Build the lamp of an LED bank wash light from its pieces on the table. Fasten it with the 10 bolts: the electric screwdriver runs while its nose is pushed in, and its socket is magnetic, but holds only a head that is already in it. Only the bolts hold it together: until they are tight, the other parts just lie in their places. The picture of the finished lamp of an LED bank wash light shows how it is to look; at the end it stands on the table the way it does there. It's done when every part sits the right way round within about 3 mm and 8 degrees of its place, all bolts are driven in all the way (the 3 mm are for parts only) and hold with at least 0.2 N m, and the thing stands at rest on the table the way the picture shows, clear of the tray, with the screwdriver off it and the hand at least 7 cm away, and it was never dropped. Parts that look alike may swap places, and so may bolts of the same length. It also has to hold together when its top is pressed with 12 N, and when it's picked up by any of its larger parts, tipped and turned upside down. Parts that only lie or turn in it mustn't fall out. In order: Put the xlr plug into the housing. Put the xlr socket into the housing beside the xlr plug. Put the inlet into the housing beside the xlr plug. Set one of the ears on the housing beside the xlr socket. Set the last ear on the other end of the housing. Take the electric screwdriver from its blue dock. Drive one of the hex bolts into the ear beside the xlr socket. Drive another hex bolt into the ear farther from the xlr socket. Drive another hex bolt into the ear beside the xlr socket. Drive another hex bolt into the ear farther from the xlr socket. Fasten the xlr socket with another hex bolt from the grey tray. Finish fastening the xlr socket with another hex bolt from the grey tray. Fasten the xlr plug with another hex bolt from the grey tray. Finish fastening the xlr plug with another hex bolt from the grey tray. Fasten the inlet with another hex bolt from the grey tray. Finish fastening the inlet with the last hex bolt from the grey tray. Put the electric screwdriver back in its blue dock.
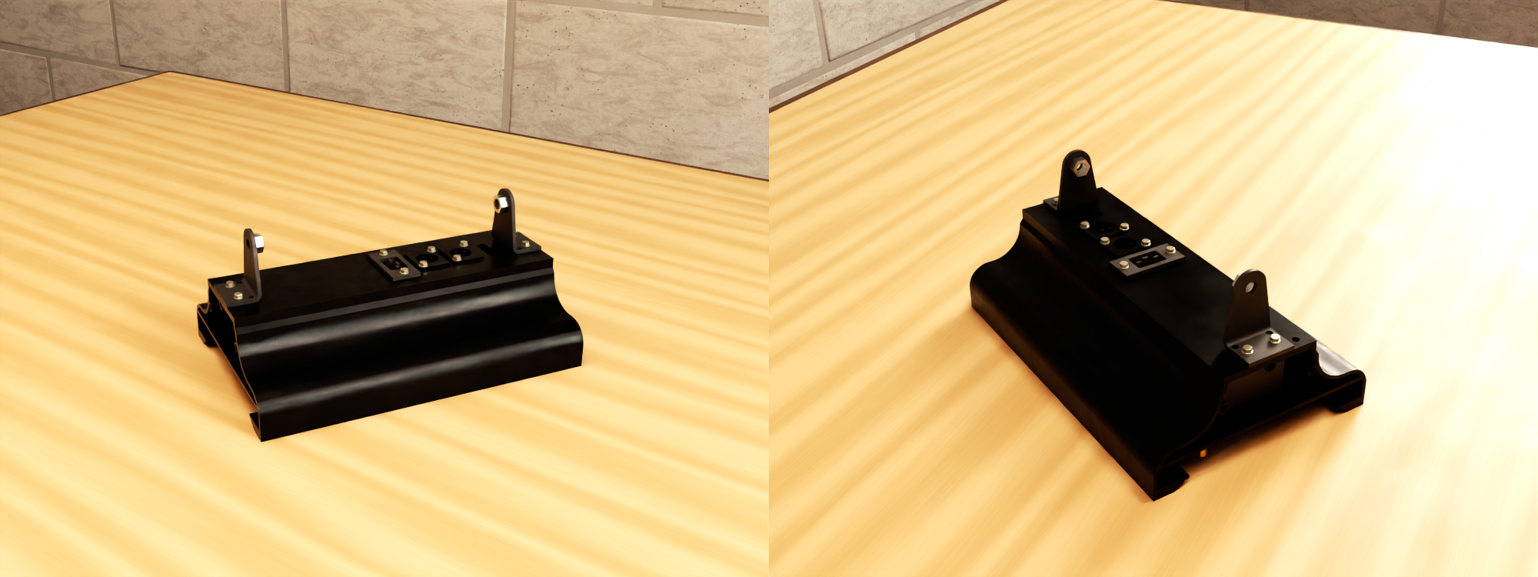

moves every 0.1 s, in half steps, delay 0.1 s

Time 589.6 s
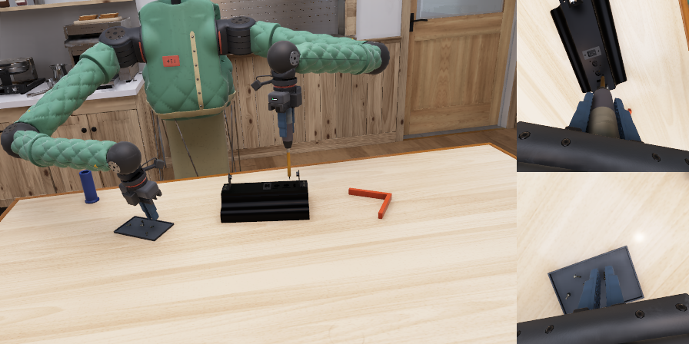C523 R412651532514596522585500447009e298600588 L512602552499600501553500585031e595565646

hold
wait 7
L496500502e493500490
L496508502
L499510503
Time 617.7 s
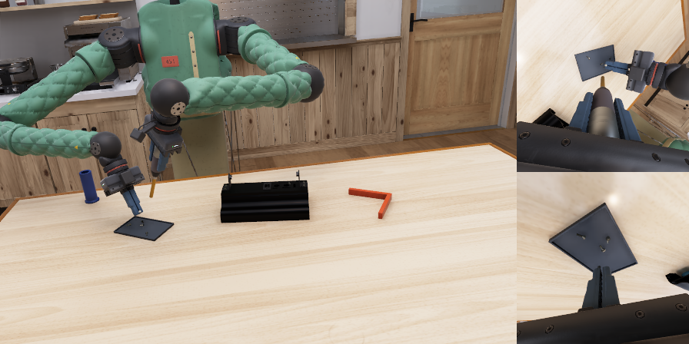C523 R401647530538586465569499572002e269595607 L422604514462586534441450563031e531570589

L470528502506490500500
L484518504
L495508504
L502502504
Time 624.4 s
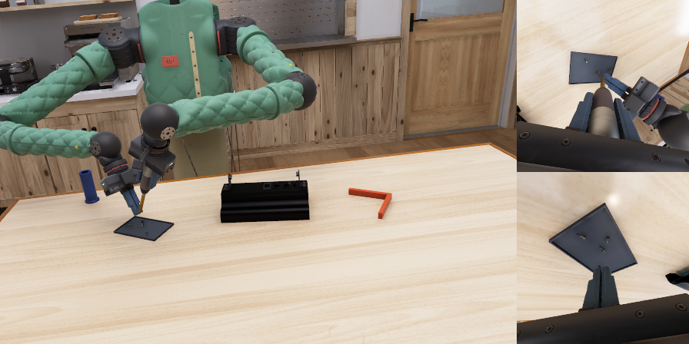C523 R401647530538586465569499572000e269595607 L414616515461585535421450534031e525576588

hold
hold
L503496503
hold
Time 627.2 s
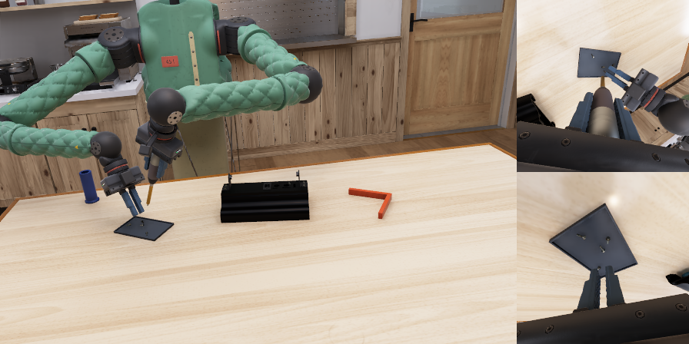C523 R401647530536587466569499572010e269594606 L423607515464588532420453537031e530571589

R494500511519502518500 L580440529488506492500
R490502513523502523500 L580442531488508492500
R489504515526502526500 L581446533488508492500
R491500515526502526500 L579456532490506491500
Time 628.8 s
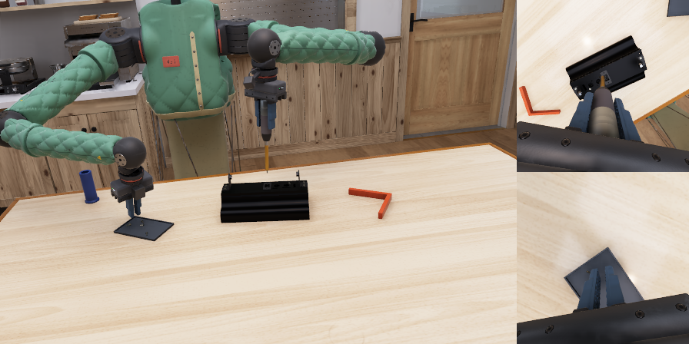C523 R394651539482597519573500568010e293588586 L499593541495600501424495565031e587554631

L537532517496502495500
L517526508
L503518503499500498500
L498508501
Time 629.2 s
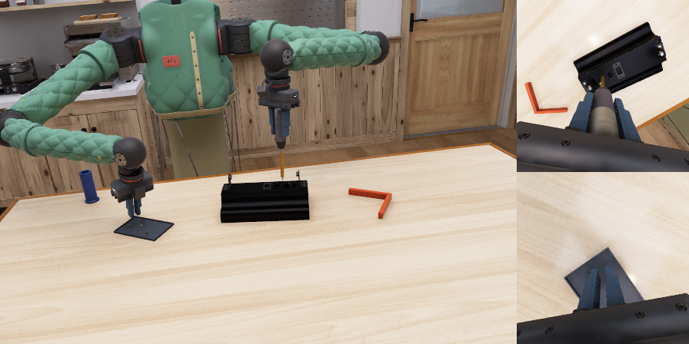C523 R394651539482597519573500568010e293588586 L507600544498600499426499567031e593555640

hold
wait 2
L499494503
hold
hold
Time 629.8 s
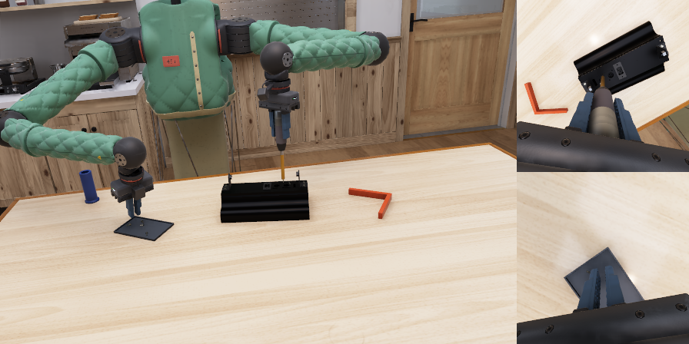C523 R394651539482597519573500568010e293588586 L507601544499600499426500567031e593556640

hold
hold
hold
hold
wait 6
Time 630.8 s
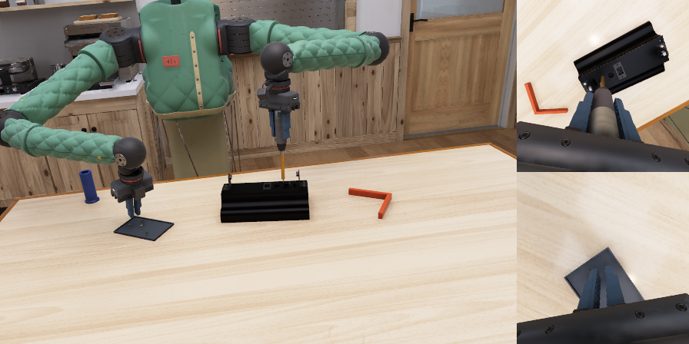C523 R394651539482597519573500568010e293588586 L507601544499600499426500567031e593556640

hold
hold
hold
hold
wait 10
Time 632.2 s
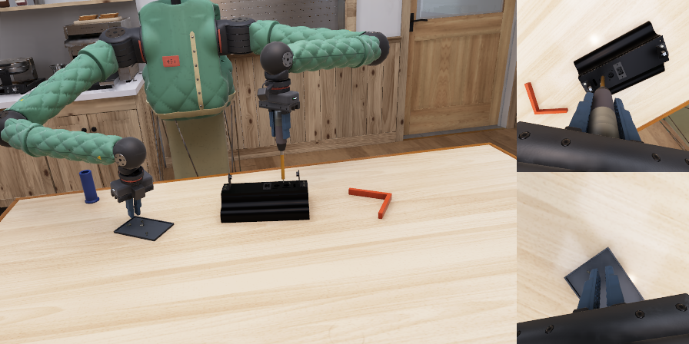C523 R394651539482597519573500568010e293588586 L507601544499600499426500567031e593556640

hold
hold
hold
hold
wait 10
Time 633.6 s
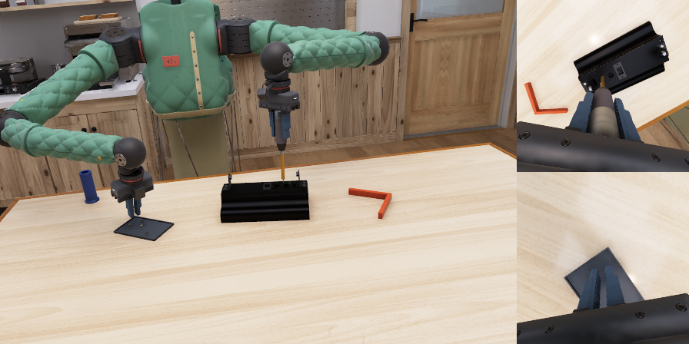C523 R394651539482597519573500568010e293588586 L507601544499600499426500567031e593556640

hold
hold
hold
hold
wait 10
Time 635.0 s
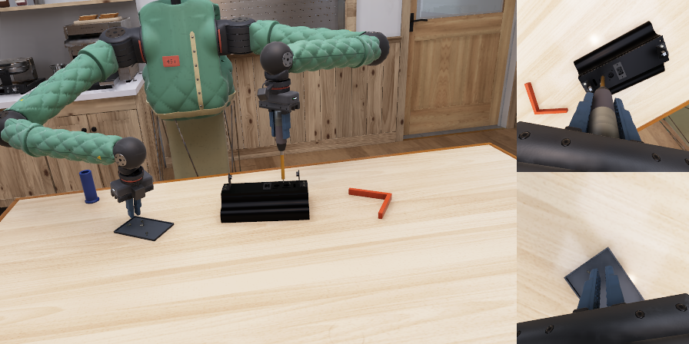C523 R394651539482597519573500568010e293588586 L507601544499600499426500567031e593556640

hold
hold
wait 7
L497496503
L497502503
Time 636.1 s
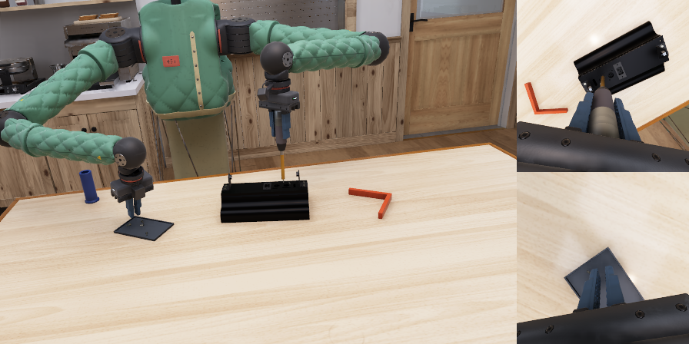C523 R394651539482597519573500568010e293588586 L507601544499600499426500567031e593556640

L496508502
L498510501
L498508501
L498504501
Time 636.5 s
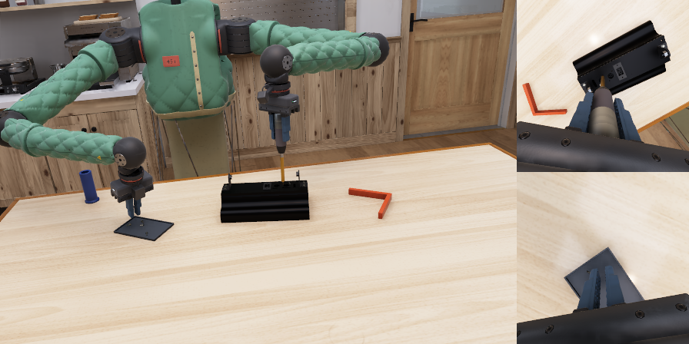C523 R394651539482597519573500568010e293588586 L507604544499600499426500567031e593557640

L496502502
hold
hold
hold
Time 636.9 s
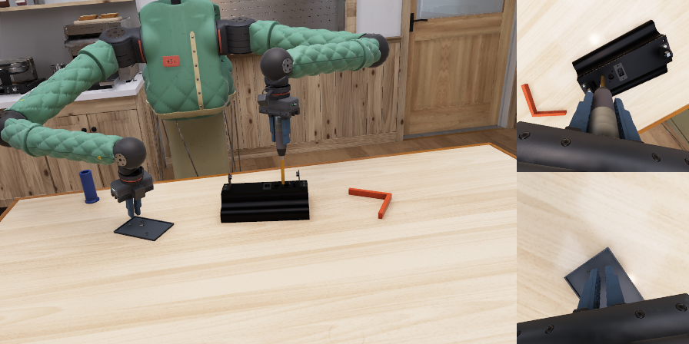C523 R394651539482597519573500568010e293588586 L507605544499600499426500567031e592558640

hold
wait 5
L498496501
L497498499501502497500
L498498501
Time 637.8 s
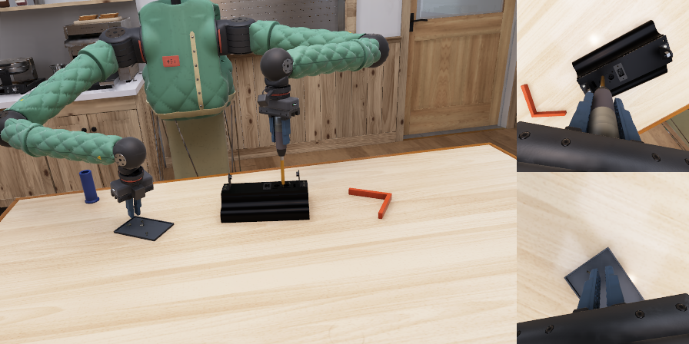C523 R394651539482597519573500568010e293588586 L507605544499600499426500567031e592558640

L499496503
L498498505
L496498506
L495498504
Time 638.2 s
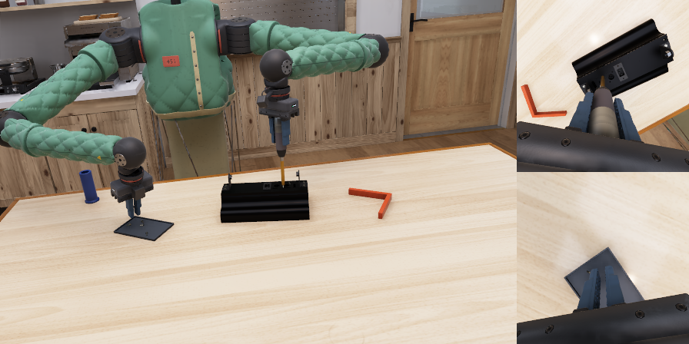C523 R394651539482597519573500568010e293588586 L507606544499600499426500567031e592558640

L496498500
L497498499
L499496498
L501496502
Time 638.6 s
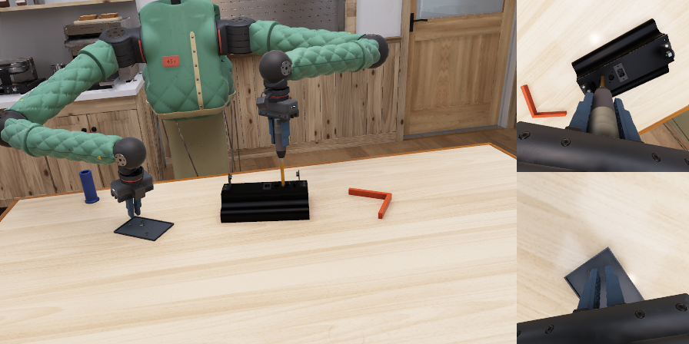C523 R394651538482597519573500568010e293588586 L506607544499600499426500567031e592558639

L500498504
hold
hold
hold
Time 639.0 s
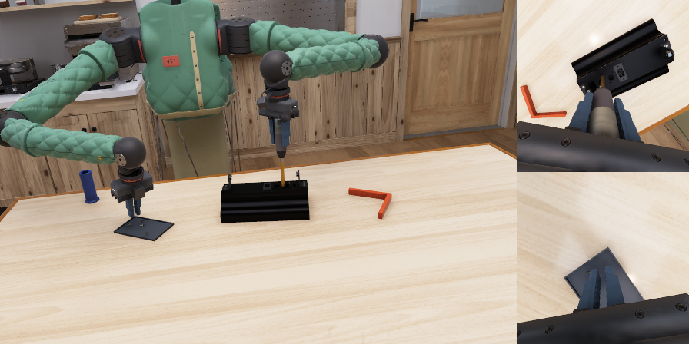C523 R394651539482597519573500568010e293588586 L507607544499600499426500567031e592558640

hold
Le486548488
hold
hold
hold
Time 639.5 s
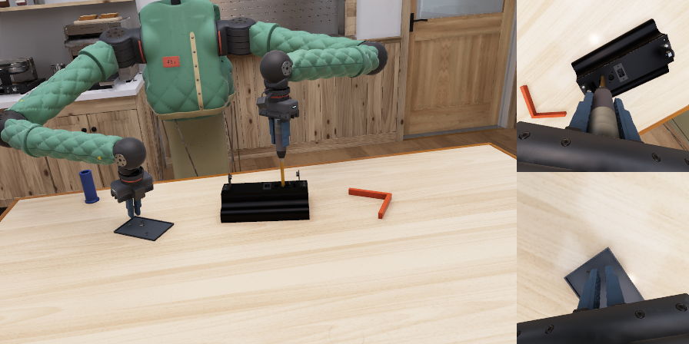C523 R394651538482597519573500568010e293589586 L507607544499600499426500567031e591564639

hold
L499502503
L499508503
L499510503
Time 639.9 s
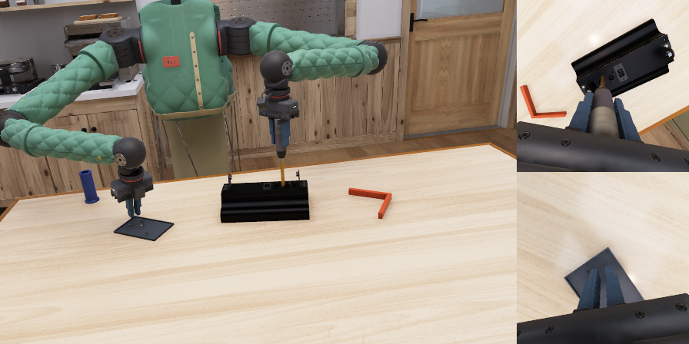C523 R394651539482597519573500568010e293589586 L506607544499600499426500567031e592564640

L499508503
hold
hold
hold
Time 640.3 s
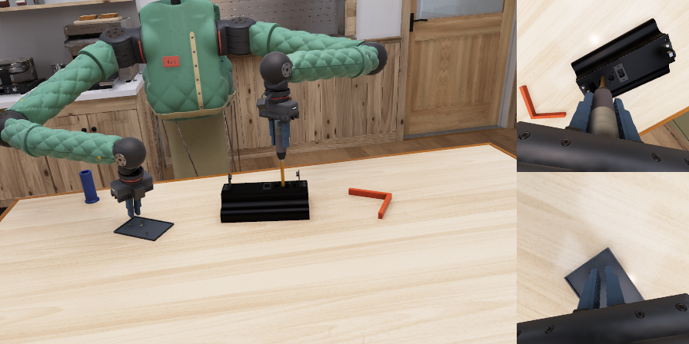C523 R394651539482597519573500568010e293589586 L506608544499600499426500567031e591564640

hold
hold
hold
Le488526492
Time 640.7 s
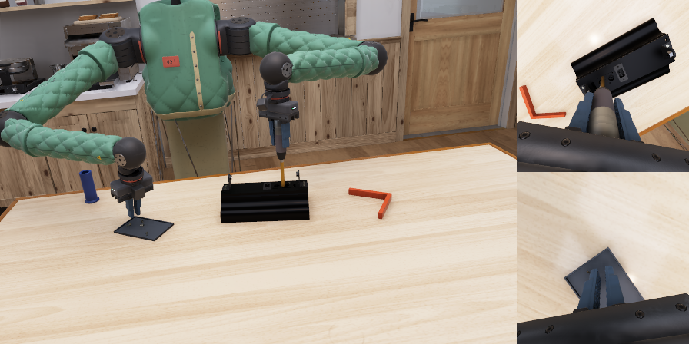C523 R394651539482597519573500568010e293589586 L506608544499600499426500567031e591564640

hold
L499506503
hold
hold
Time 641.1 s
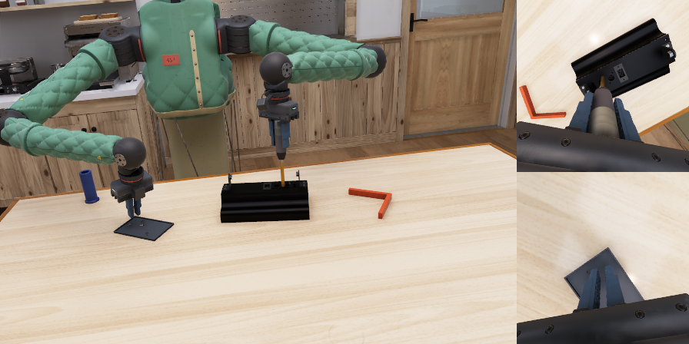C523 R394651539482597519573500568010e293588586 L506608544499600499426500567031e591567640

hold
L499504503
hold
hold
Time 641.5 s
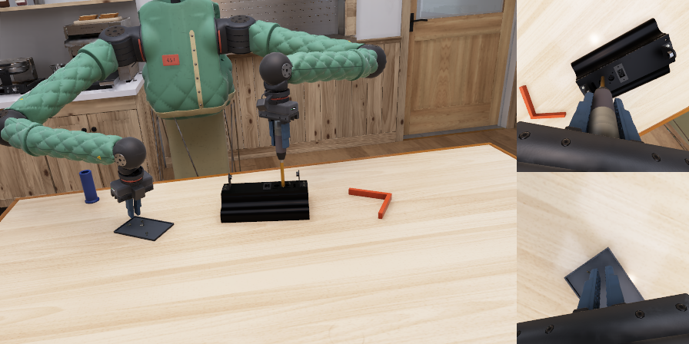C523 R394651539482597519573500568010e293588586 L506608544499600499426500567031e591567640

L499504503500500500500
L499506503
hold
hold
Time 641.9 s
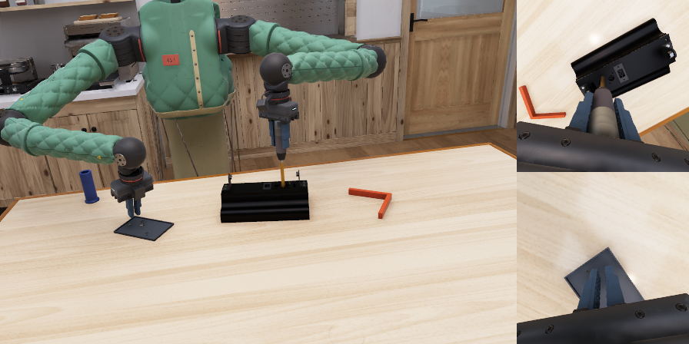C523 R394651539482597519573500568010e293588586 L506608544499600499426500567031e591567640

hold
hold
hold
hold
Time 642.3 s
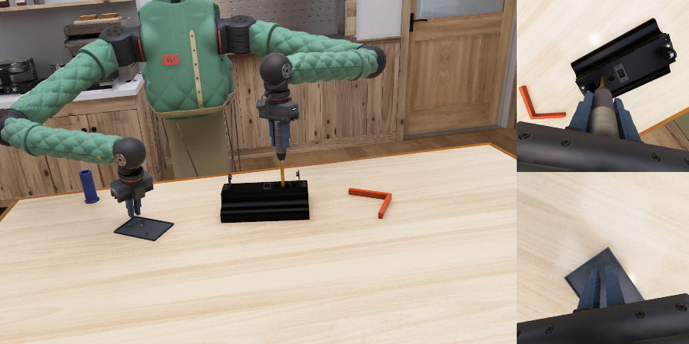C523 R394651539482597519573500568010e293588586 L506608544499600499426500567031e591567640

L499506503
hold
hold
hold
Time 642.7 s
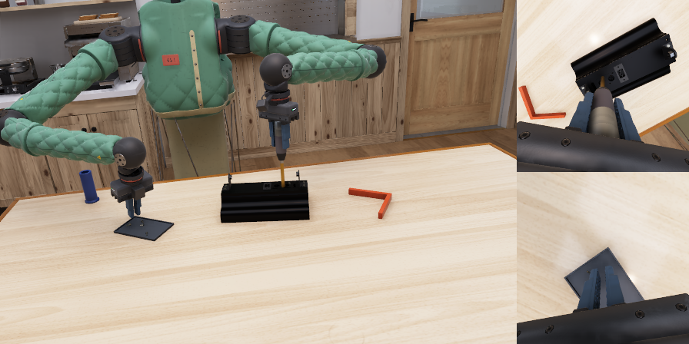C523 R394651539482597519573500568010e293588586 L506609544499600499426500567031e591567640

hold
hold
hold
L499506503
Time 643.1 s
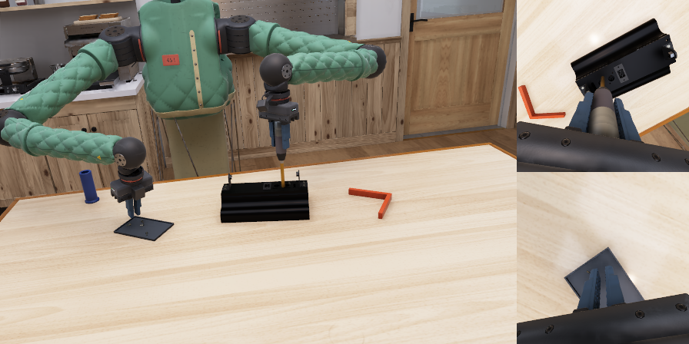C523 R394651539482597519573500568010e293588586 L506609544499600499425500567031e591567640

hold
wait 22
R499500503
R499508503
R499518503500498500500
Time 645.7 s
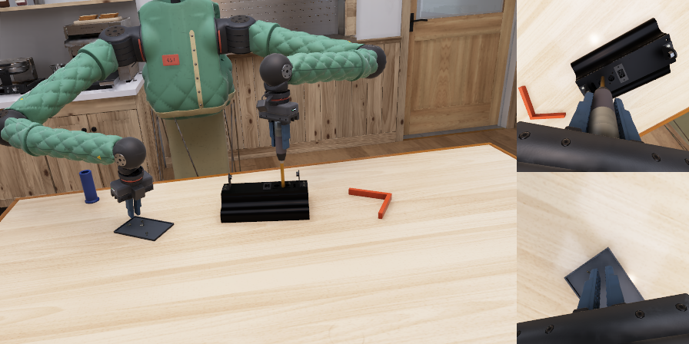C523 R394651539482597519573500568010e293588586 L506609544499600499426500567031e591567640

R499520503
R501516502
R502510499
R505506496
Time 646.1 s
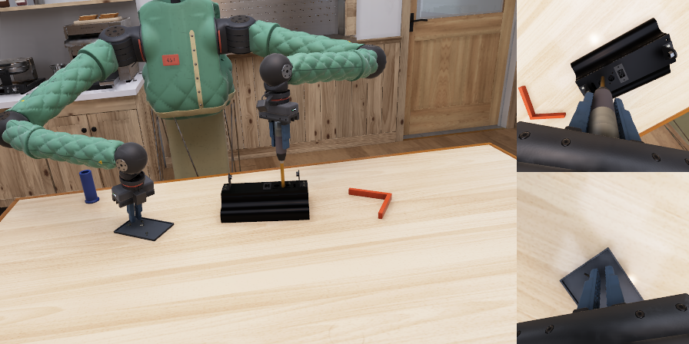C523 R394655539482597519573500569010e294590586 L506609544499600499426500567031e591567640

R508502494
R509498492
R509498490
R509498492
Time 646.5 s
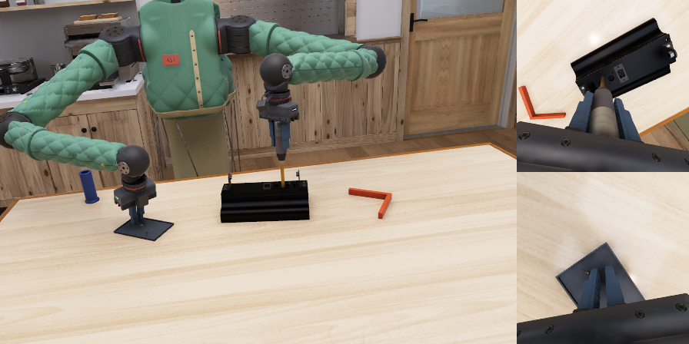C523 R396656537482597519573500569010e296590585 L506609544499600499426500567031e591567640

R510498493
R508498492
R505498496
hold
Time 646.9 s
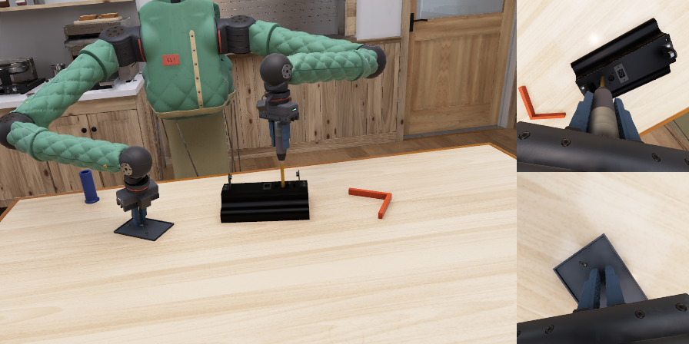C523 R398656535482597519573500569010e298590584 L506609544499600499426500567031e591567640

hold
hold
hold
hold
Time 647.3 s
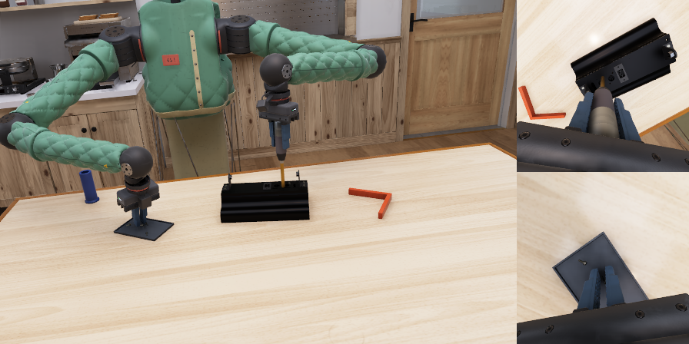C523 R399656535482597519573500569010e299590584 L506609544499600499426500567031e591567640

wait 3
R498498501
R497500499500498500500
hold
R498502501
hold
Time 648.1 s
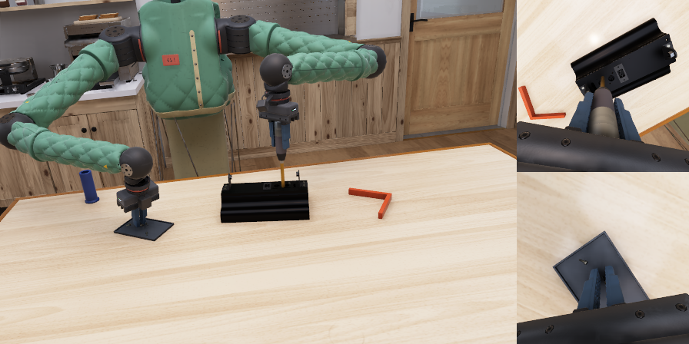C523 R399657534482597519572500569010e299590584 L506609544499600499426500567031e591567640

hold
hold
hold
Re509518501
hold
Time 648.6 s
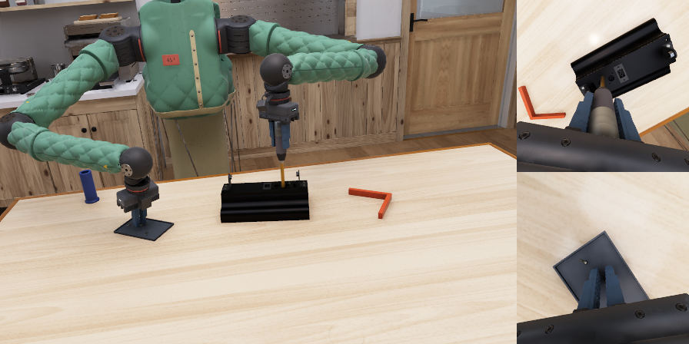C523 R399657534482597519572500569010e299590584 L506609544499600499426500567031e591567640

hold
L499504503
hold
hold
L499506503
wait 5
R499500503500500500490
hold
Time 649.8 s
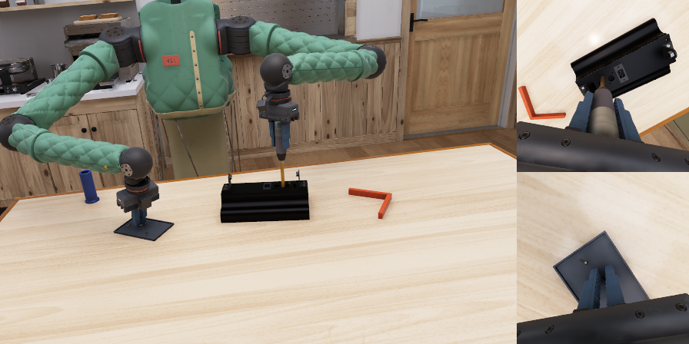C523 R399657534482597519572500569010e299592584 L506609544499600499426500567031e591567640

hold
hold
R498498501 L499504503
R498494501e507488491 L499500503
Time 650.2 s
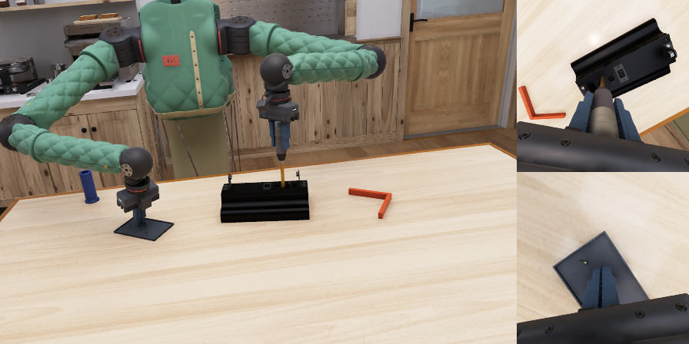C523 R399657534482597519572500569002e299592584 L506609544499600499426500567031e591567640

R499484503e505472485 L499492503
R499472503e503466486 L499484503
R497470503 L499474503
R497476503 L499458503
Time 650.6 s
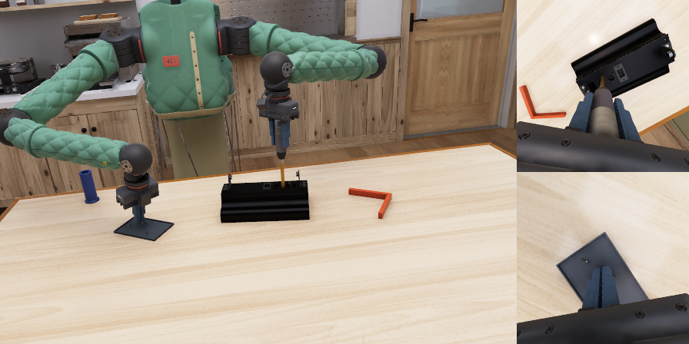C523 R399653534482597518572500569002e298587582 L507607544499600499426500567031e591567640

R497486503 L496452502
L496460502
L496474500
hold
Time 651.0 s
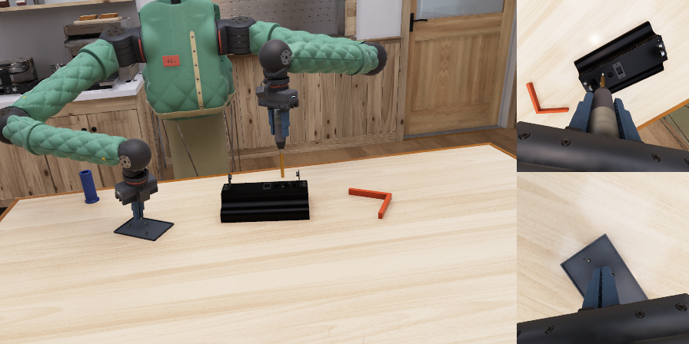C523 R398651534482597519572500569002e298585582 L506599544499600499426500567031e591564639

L498494501
hold
hold
hold
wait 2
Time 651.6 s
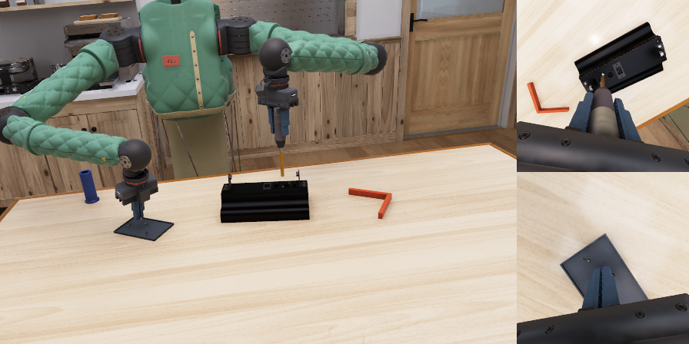C523 R398651534482597519572500569002e298585582 L506599544499600499426500567031e591564638

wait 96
R499496503499500498500 L497492503
R500496500495500493500 L494486502
R500496500489500489500 L486478497501500502500
R499494498483500481500 L466468491504500505500e475494463
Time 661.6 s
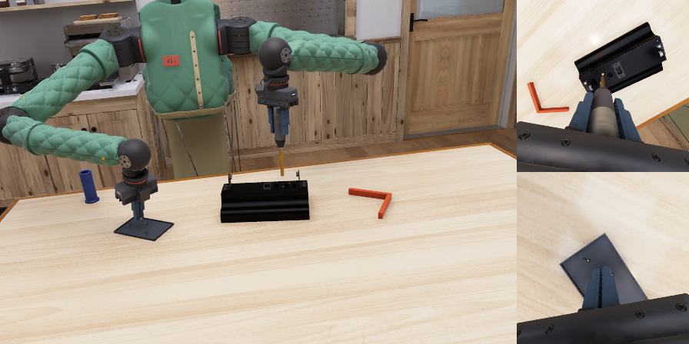C523 R399651534484597517572500569002e297585583 L506598544499600499426500567031e590563638

R503492497479498476500 L446462486507500506500
R502490495476498473500 L426460479508500508500
R505490496473498472500 L417462472508500509500e443490426
R504488494473498472500 L414464471509500511500e446468429
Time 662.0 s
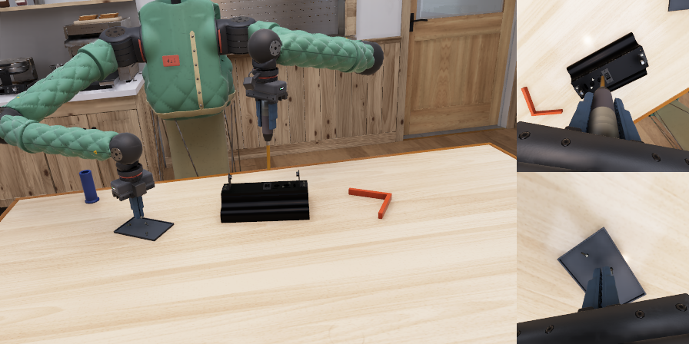C523 R399650533499600502571499570002e288586588 L495591540494600504426493567031e584562629

R504488494473498472500e460514534 L417468472509500511500
R503488497473498472500 L420480471508500509500
R503486497473498472500 L420494469508500509500
R504490498474498474500 L416508470511500511500
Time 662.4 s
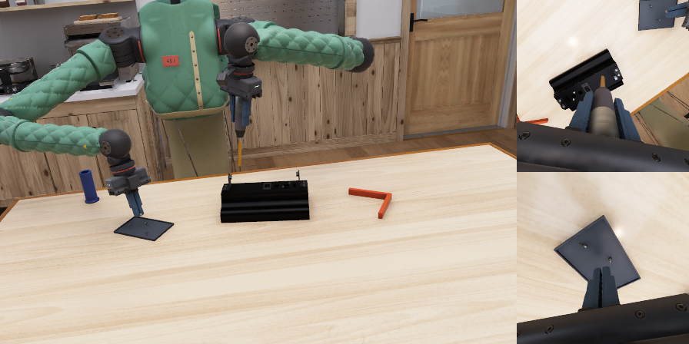C523 R401648531520596482570499571002e277588596 L477585534487599511427483566031e573556616

R503488497477498477500 L416508470509498511500
R504490498482498484500 L412508472509498511500
R503492501489500489500 L415510473509500511500
L419512473509500511500
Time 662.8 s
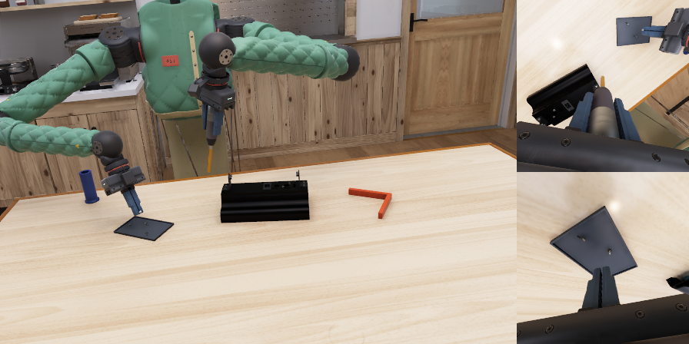C523 R401647530535588467569499573002e269591605 L458588527479596519428472564031e559560604

R501496502499500498500 L428514474509500511500
L426524475509500511500
R502498504 L429534476508500509500
L432542477509500511500
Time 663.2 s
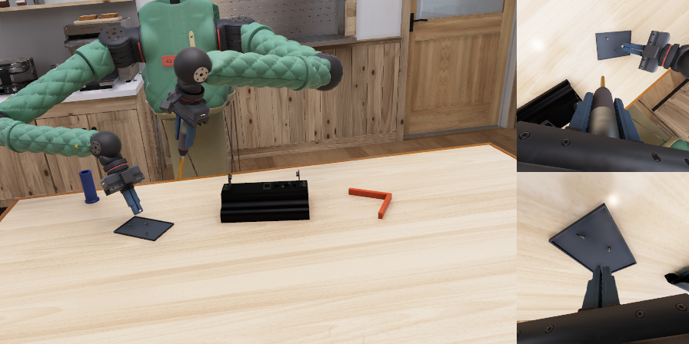C523 R401646530538586465569499573002e268591606 L440593520471592526431461561031e545565595

L431546475509500511500
L436544477507498510500
L438542483507498510500
L454536493505500507500
